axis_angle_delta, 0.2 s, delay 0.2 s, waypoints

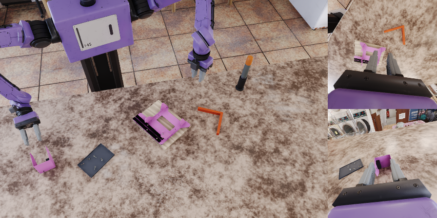R 406 -430 881, 96 0 -29, 0 -100 -3, 44. L 501 328 1048, 1 0 -100, 91 41 1, 28. Base. Camera 1162 -136 1932, -52 24 -82, 41 91 0

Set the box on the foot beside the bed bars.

right position: -0.8 -3.2 -3.8; rotation: -0.26 -0.32 0.91 4.9
left position: 0.0 0.0 -0.1; rotation: 0.23 0.45 0.86 0.4
base: 0.0 0.0 0.1
